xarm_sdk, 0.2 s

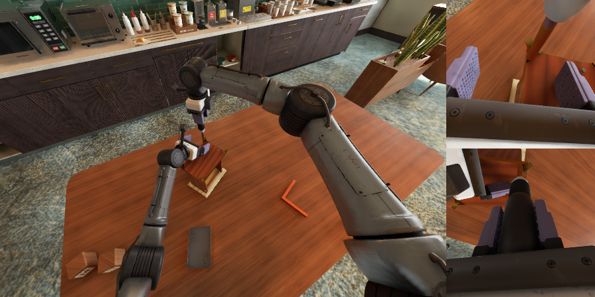R 667 -160 358, 1 1 -100, 73 -69 0, 34. L 665 -124 212, 49 -74 -46, -83 -56 0, 94. Base. Head -27 54. Camera 225 -33 766, 52 -27 -81, -45 -89 0
right.set_servo_cartesian([666.9, -160.5, 357.6, 180.0, -0.5, 46.7])
right.set_gripper_position(312)
left.set_servo_cartesian([665.3, -124.5, 212.2, 179.7, -62.9, -56.0])
left.set_gripper_position(850)
base.move(0.0, 0.0, 0.0)
head.move(-27.0, 53.9)

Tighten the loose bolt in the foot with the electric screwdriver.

right.set_servo_cartesian([667.4, -161.8, 357.6, 180.1, -0.6, 46.6])
right.set_gripper_position(0)
left.set_servo_cartesian([665.3, -124.4, 211.2, 180.4, -62.7, -56.6])
base.move(0.1, 0.0, 0.0)
head.move(-27.1, 53.9)
